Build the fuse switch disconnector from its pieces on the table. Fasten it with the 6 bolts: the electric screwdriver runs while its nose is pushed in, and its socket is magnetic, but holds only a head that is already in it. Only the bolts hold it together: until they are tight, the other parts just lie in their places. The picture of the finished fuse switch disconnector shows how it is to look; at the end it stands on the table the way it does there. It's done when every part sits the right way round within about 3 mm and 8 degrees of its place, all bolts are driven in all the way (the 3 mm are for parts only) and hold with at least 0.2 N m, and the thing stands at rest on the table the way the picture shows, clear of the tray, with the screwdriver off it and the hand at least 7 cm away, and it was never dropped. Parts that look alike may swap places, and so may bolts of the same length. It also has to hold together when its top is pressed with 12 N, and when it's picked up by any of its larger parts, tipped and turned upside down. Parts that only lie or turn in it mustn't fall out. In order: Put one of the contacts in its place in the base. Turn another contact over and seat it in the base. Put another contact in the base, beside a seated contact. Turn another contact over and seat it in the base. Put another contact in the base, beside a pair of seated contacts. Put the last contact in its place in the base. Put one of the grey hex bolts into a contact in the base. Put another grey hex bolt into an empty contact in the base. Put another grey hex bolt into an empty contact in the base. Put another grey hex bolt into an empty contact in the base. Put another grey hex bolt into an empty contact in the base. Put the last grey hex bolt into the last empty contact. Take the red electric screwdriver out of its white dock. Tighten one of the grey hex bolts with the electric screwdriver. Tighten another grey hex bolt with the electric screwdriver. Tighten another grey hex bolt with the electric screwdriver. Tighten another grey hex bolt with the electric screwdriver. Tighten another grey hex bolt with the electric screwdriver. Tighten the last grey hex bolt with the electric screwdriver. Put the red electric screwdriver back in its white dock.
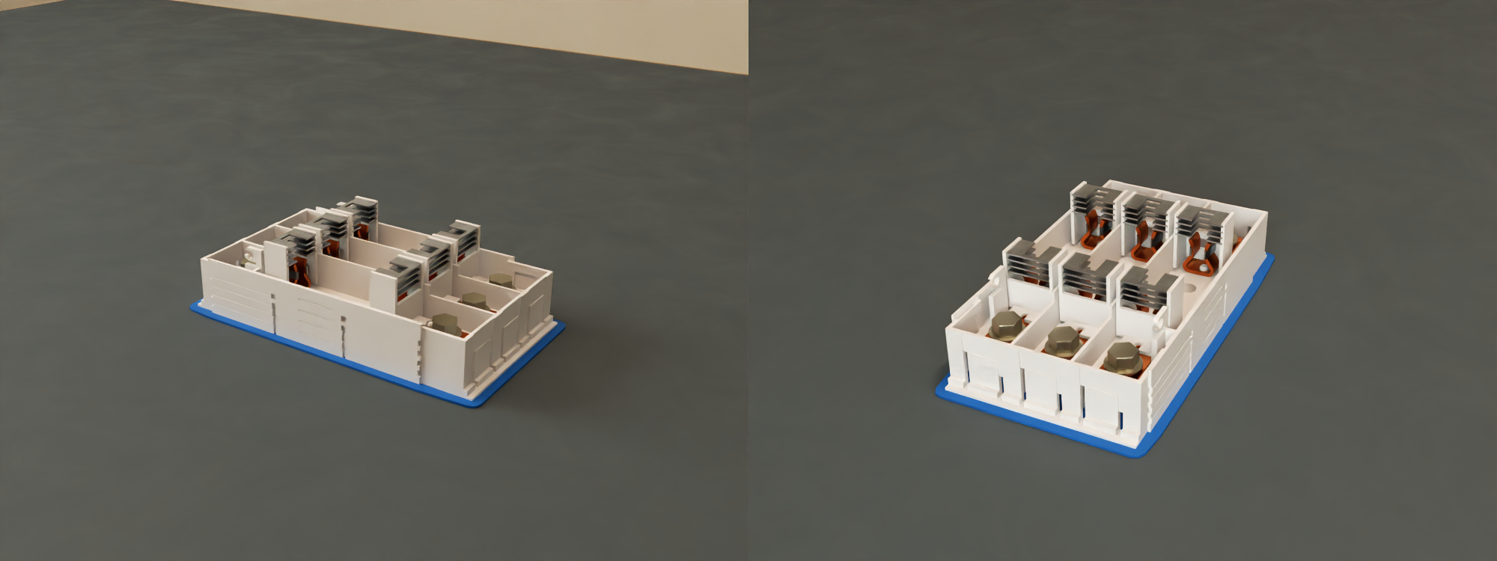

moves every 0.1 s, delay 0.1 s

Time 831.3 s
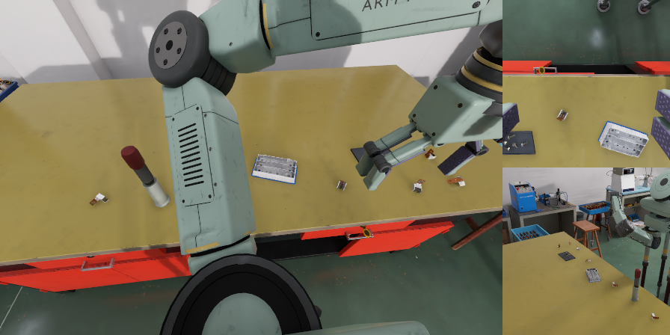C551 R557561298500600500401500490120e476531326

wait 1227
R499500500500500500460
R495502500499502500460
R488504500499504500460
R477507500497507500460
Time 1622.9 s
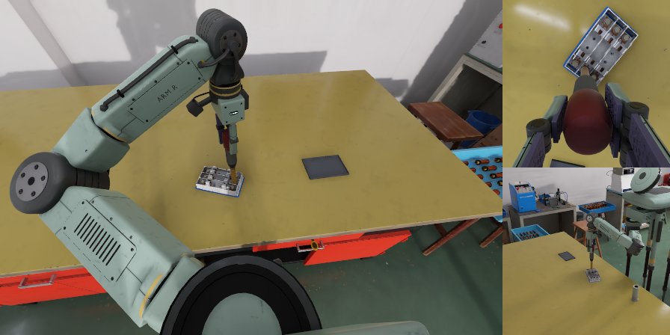C551 R483589348498600501459498591036e419565298

R500474497500507500500e500464489
R501479494500515500500e499465485
R501489492500524500500e497465479
R501499489500530500500e497470477
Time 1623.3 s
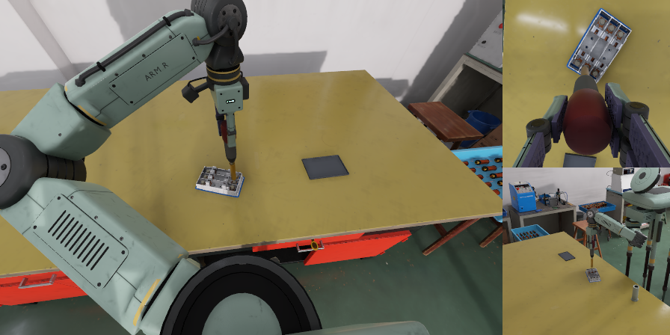C551 R483583346498600501478498598036e418552292

R502502488500532500500e497480480
R502501490500527500500e498485485
R501500492500520500500e499492491
R500499495499512500500
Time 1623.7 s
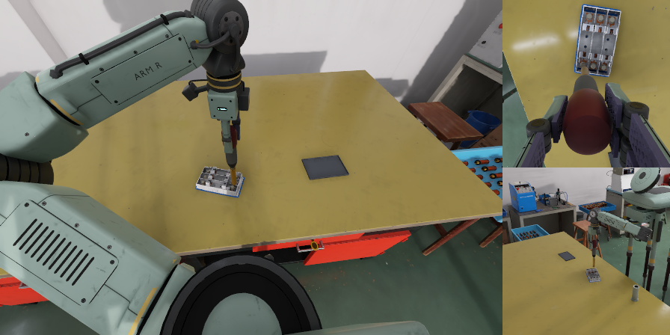C551 R484584342498600502513498599036e417546286

R500500498
hold
hold
hold
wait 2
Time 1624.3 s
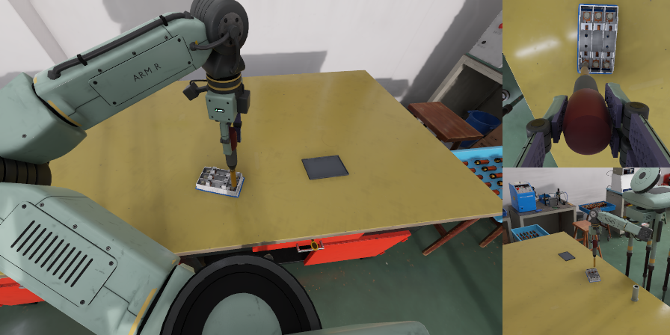C551 R484584342498600502520499598036e417546286

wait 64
R499499500
R498501501
R496503502501499500500
R496505502
R496505501
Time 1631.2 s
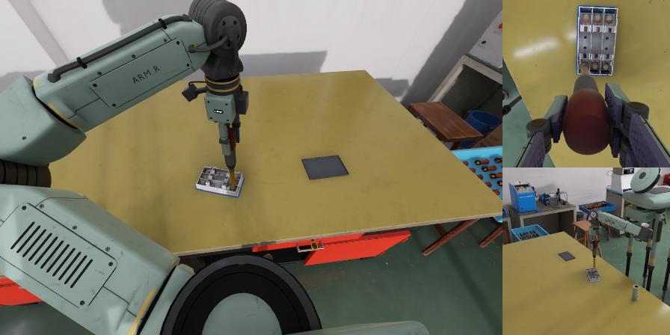C551 R482585342498600502520498598036e416547285

R498504501
hold
R500500500
hold
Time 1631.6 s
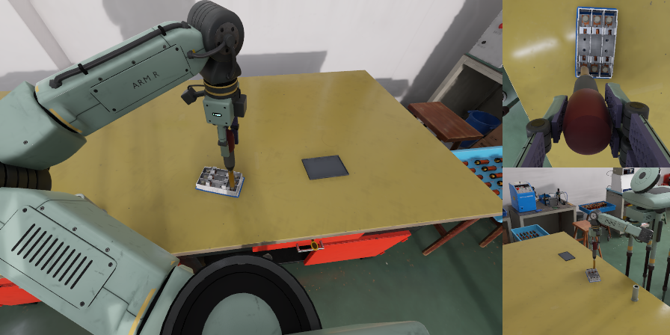C551 R482587342498600502520498598036e416548285

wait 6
R500499499
R500500499
R500501499
R500502499
R500502499
